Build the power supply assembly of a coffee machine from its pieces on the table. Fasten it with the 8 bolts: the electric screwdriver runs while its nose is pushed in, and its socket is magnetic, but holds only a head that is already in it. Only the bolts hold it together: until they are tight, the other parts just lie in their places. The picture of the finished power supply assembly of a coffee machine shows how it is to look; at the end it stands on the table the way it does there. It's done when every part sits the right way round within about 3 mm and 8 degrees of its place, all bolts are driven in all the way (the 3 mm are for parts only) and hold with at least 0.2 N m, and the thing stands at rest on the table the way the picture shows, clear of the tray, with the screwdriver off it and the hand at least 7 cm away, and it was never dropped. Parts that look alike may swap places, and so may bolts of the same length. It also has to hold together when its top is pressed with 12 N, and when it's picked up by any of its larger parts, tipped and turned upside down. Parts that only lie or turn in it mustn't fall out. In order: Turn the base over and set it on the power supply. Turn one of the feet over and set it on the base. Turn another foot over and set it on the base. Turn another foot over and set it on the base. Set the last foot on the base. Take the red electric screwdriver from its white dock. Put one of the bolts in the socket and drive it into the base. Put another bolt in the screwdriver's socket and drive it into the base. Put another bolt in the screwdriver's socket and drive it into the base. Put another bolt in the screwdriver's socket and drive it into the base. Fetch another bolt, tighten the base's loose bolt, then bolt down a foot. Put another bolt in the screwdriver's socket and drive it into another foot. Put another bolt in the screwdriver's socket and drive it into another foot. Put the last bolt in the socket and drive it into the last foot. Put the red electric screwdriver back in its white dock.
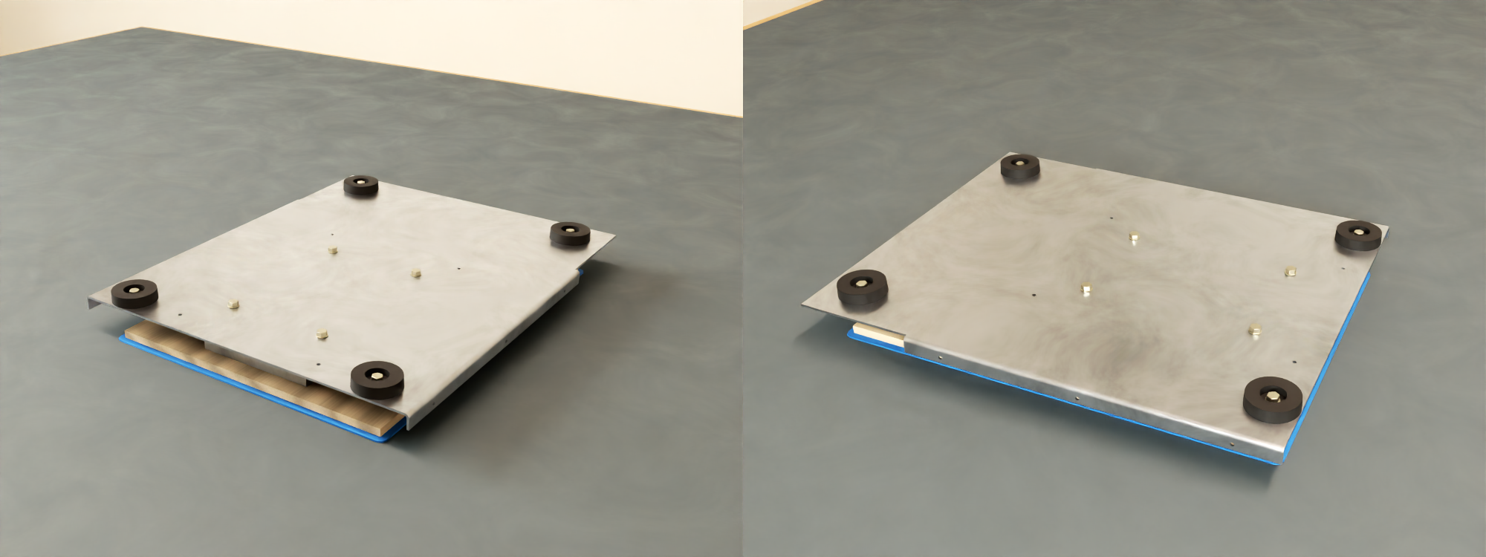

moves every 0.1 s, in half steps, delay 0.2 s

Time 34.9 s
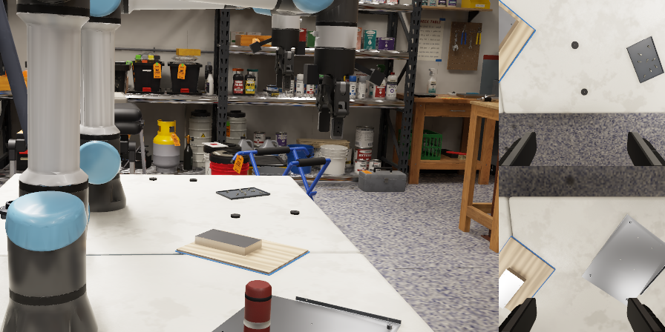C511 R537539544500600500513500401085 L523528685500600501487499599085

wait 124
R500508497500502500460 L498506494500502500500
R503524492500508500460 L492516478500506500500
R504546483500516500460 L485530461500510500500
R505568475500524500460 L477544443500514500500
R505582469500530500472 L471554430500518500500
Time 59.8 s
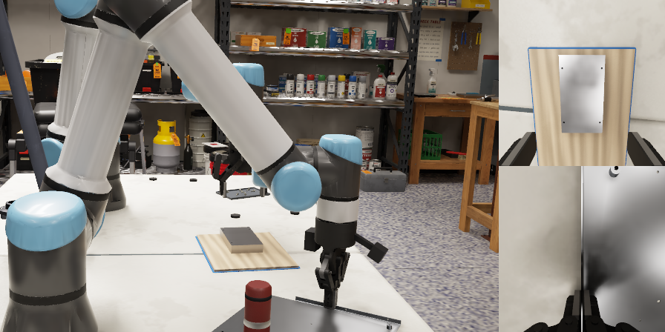C511 R540614526499600500454500411001 L498587610500600500597500523085

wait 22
R499498498502500499500 L500500503500500500460
R499488498505500496500 L492500518500496500460
R499476496509500495500 L483502538500490500460
R498462494516500491500 L471504562500486500486
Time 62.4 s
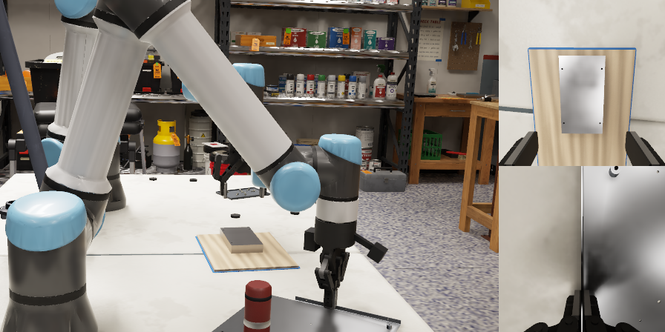C511 R540614526500600501455501411001 L498587611500600500597500523070

R497446490522500489500 L463506579500482500500
R494436487528500487500 L459506591500480500500
R492430481529500485500 L456506596500478500500
R490430477531500484500 L454506597503476500500
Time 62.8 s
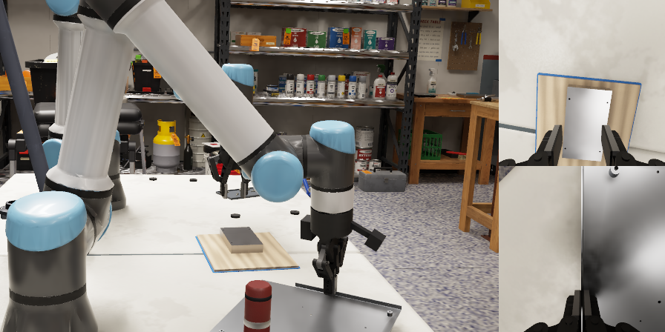C511 R539605524507599515455516412001 L491588626500600499594500534040

R488432471533500483500 L456506596503478500500
R485434468534500484500 L457506595501478502500
R482434463532500485500 L456506596501478502500
R480438462531500484500 L456508596503478500500
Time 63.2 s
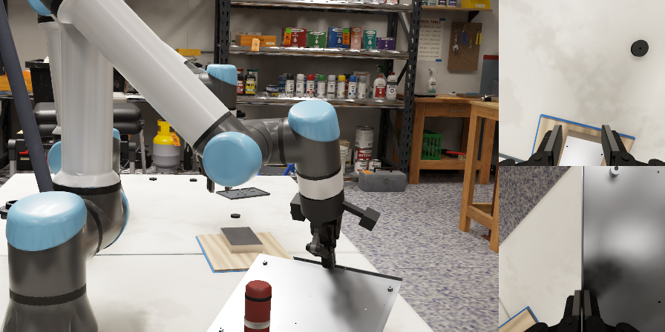C511 R537590519520590538459543420001 L482590647501600499587500550040

R479440457531500484500 L456508596503476500500
R477444451532500485500 L456508599501476502500
R477450449532500485500 L457506597503478503500
R477458449531500487500 L457506597504478502500
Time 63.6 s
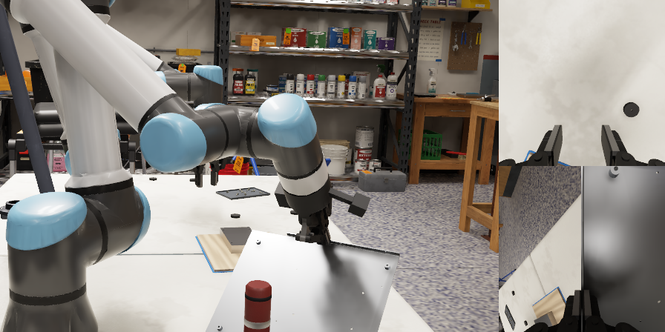C511 R532577511530575559466566433001 L472591668501600499577500564040

R475464450528500487500 L456506599503478500500
R477470451526500488500 L456506599503478500500
R477472451525498489500 L456506599503476503500
R477470451525498489500 L457504600503476503500
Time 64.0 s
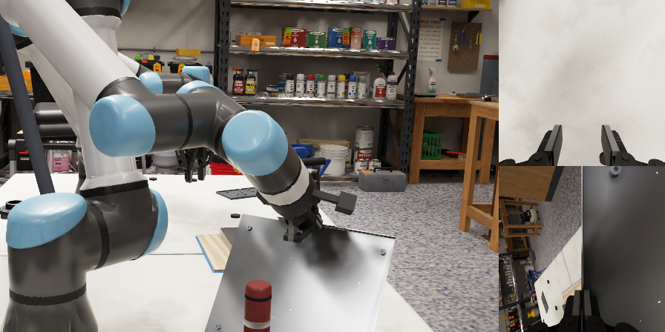C511 R527568500539555574475584451001 L463593689501600499565500576040

R475466453525498489500 L457504600501478502500
R475456453526498488500 L455506602503478500500
R476446457526494488500 L454506600504478502500
R475442471528488489500 L456506599503478503500
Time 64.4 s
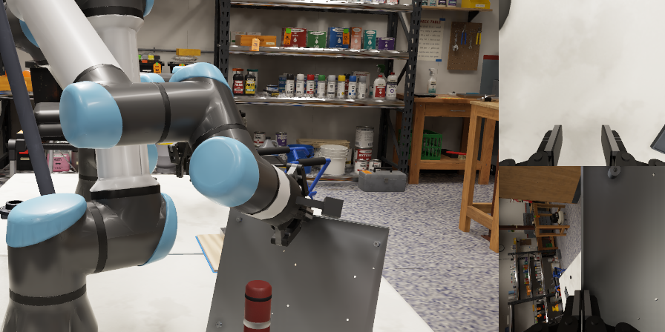C511 R521561490544536582484593467001 L453594710501600499551501586040

R472444489525484492500 L454506600501476502500
R473460521519476494500 L456506599501476502500
R472476548515466495500 L454506600501478502500
R473488563511462498500 L456506599504478502500
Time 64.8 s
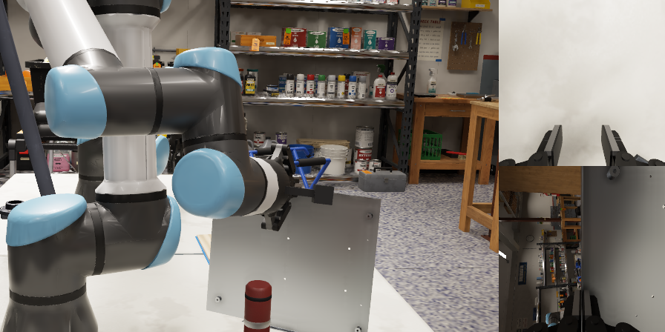C511 R516550485539519590492598482001 L443596731501600499536501593040

R472494566510462499500 L456506599504478502500
R474498568507462499500 L456506599501478502500
R474498568504462499500 L453508599501478502500
R472498569503462500500 L453508601503476500500
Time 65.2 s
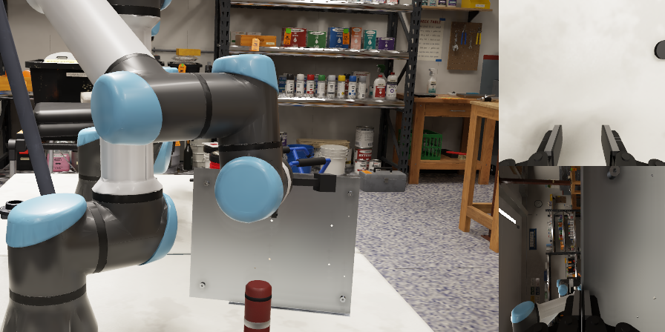C511 R510548499513512598498599488001 L434597752500600499520501598040

R472498566501462502500 L456508599503478500500
R472498566500462500500 L460512592501480502500
R474498568500464500500 L466518580501482502500
R474498568502464499500 L476532552503488500500
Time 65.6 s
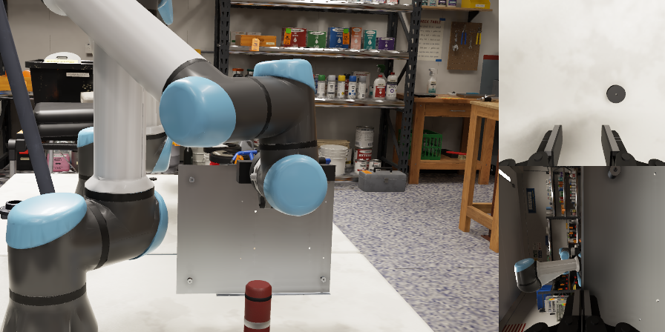C511 R504548513484511598502599489001 L424599773500600499503501600040

R474498565503464500500 L488544526503494500500
R474498565501464502500 L496546511
R474496568500464500500 L500542503
R475496566500464500500 L500524500
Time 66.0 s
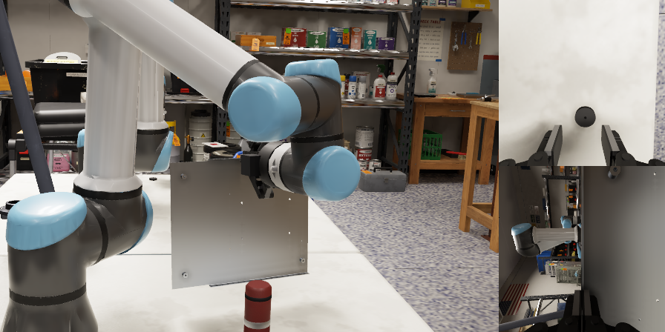C511 R498548528457511590505599491001 L420606783500600499495501600040

R477498565501464502500
R477498565501464502500 L501500502
R475498566501464502500
R475498563501466502500
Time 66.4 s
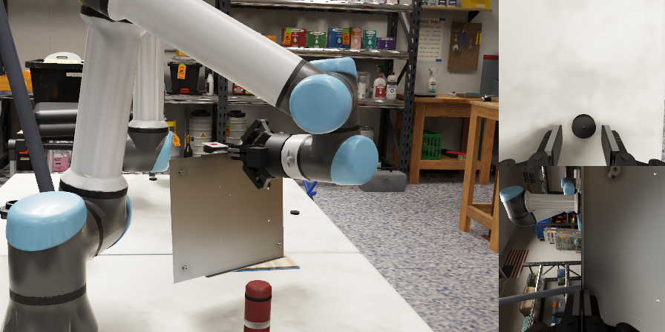C511 R493548543433511574507599492001 L420611783500600500495500600040

R475498563501464502500
R475498563501464502500
R477498565503464503500
R477498562501466504500
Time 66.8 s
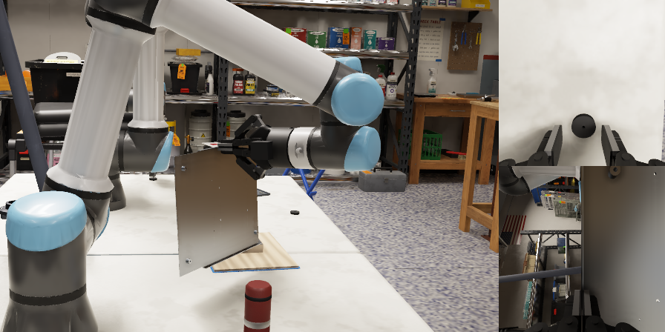C511 R487548557415511552509599494001 L420611783500600500495500600040

R475498563501466504500
R475498563502466506500
R475498563501464507500
R477498562501464507500
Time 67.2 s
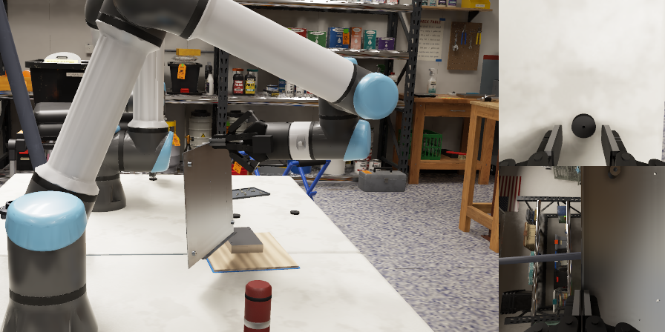C511 R482548571404509527508600498001 L420611783500600500495500600040

R478498564501466507500
R478500564501466507500
R478500561499468508500
R481502551499472508500
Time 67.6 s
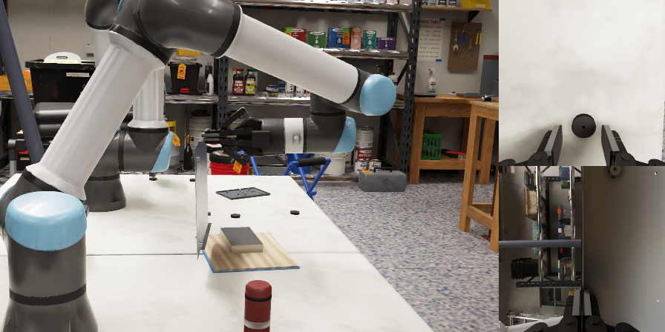C511 R477548585400505499505600500001 L420611783500600500495500600040

R484510540500478506500
R490524525501486504500
R495536512500494503500
R500538506
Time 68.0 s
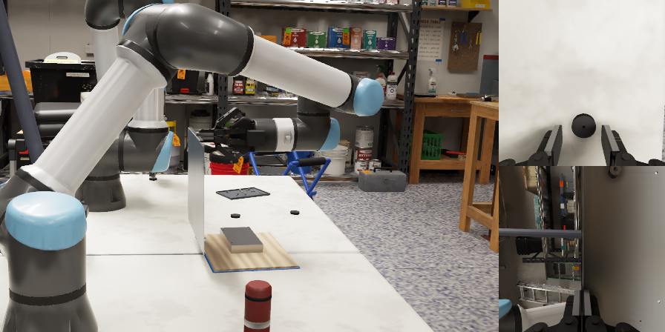C511 R474550595402501479501600500001 L420611783500600500495500600040

R501530502498500501500
R500516500
hold
hold
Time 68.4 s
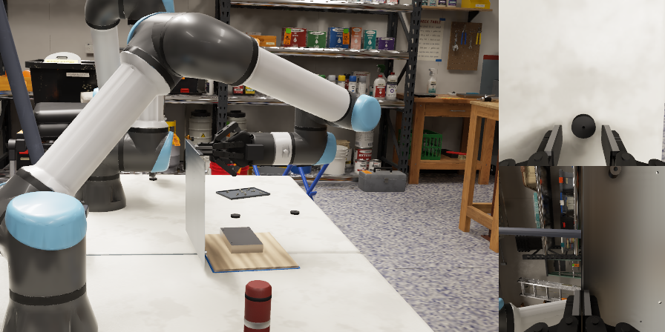C511 R473557596403500477500600500001 L420611783500600500495500600040

hold
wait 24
R500500500
R500504500
R500508500500502503500
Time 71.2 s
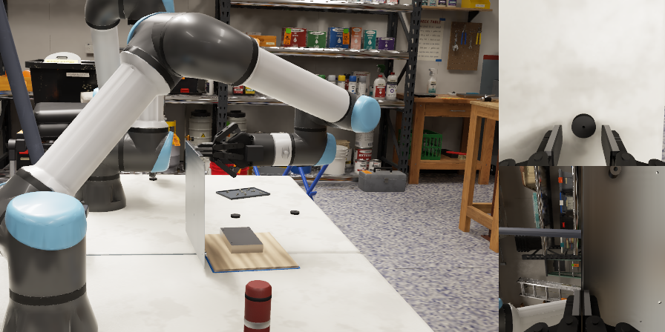C511 R473557596403500477500600500001 L420611783500600500495500600040

R500510500
R500508500
R499504498
R499502498
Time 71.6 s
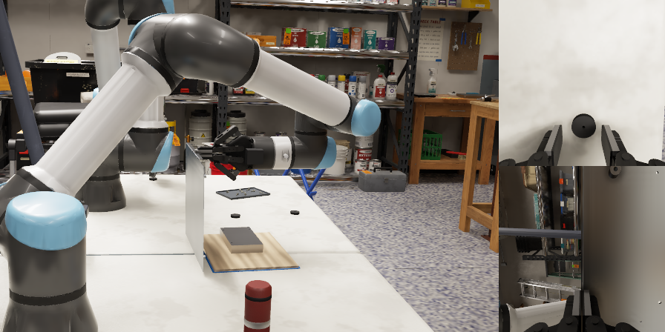C511 R473559596402500478499600500001 L420611783500600500495500600040

R500502500
R500504500
R500504500
hold
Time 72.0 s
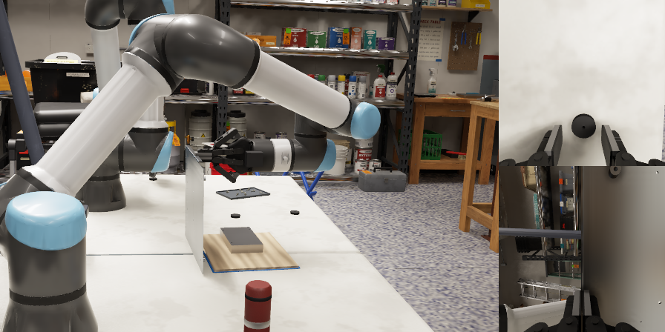C511 R473560596402500478499600500001 L420611783500600500495500600040

R502506499
hold
hold
R506506500
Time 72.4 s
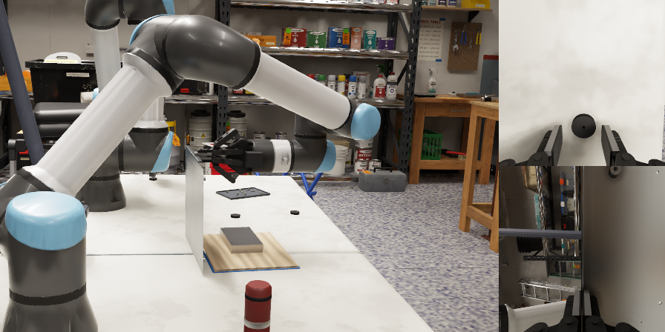C511 R473560596402499478499600500001 L420611783500600500495500600040

R515506503
R528508505
R542512509
R543516510502500496514
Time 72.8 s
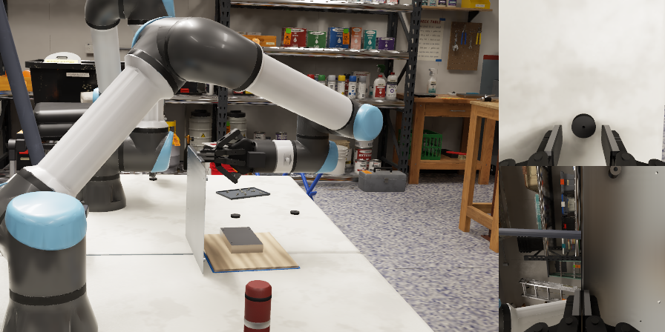C511 R475560597402498478498600500001 L420611783500600500495500600040

R524516506502500496508
hold
hold
R504502502
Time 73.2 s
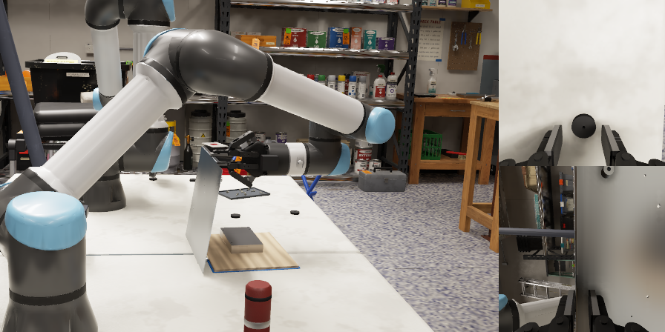C511 R482562598402499478499600500014 L420611783500600500495500600040

R514502504
R526502506
R539504509
R549508511499500498500
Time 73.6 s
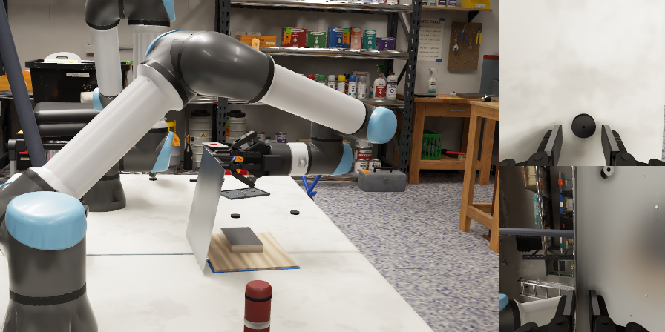C511 R484563599402500478500600500014 L420611783500600500495500600040

R553510513500500494500
R552512511502500490500
R549516511504500486500
R550522512504500483500
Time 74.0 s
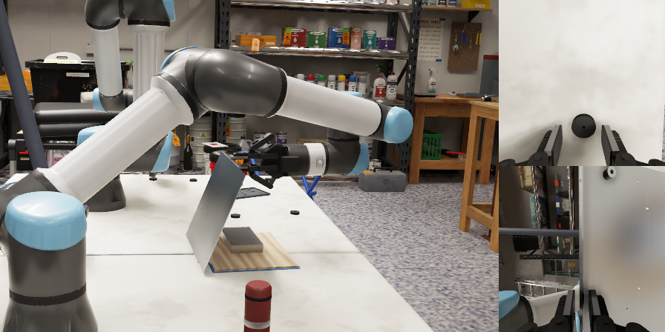C511 R495564601403504478504600501015 L420611783500600500495500600040

R549528511504500483500
R547534512504500480500
R547536512506500479500
R544536512506500479511
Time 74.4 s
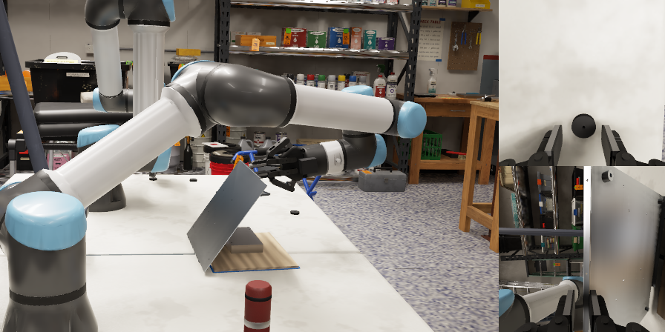C511 R506570604404517478517599504014 L420611783500600500495500600040

R540540510505500478500
R533542508505500478522
R525542505506500479500
R518540503504500483512
